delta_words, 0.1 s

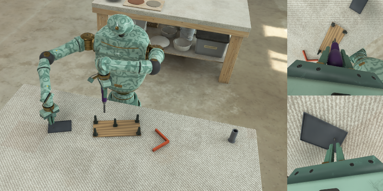R -495 1393 1333, 0 100 0, -67 0 -74, 8. L -155 1131 1334, -1 100 0, -39 0 92, 35. Base. Camera 1441, 5 65 76, 100 -7 0

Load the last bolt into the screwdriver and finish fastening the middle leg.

R down 18 cw 1 open 1 L up 1 close 10 B500500500
